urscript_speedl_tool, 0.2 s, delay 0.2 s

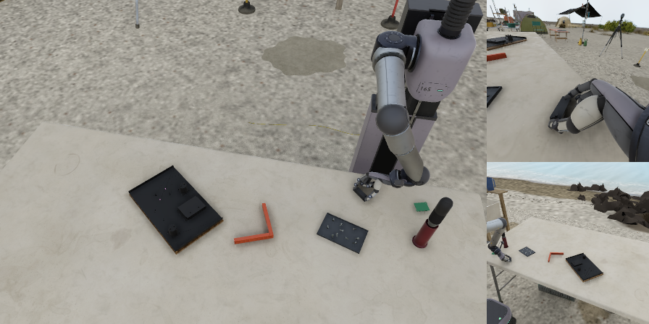R 413 1114 815, -61 71 -36, -52 -1 86, 31, tips 14 8 105, 14 66 106, 5 38 53, -9 36 47. Base. Camera 1125, -1 76 65, 100 1 0

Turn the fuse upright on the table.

speedl(in_tool([0.000, 0.000, 0.000, 0.00, 0.00, 0.00]), a=5)
rq_move(203)
set_thumb([-0.007, -0.062, 0.009])
set_index([-0.010, 0.075, 0.016])
set_middle([0.000, -0.010, 0.030])
set_ring([0.001, -0.001, 0.021])
set_base([0.000, 0.000, 0.00])
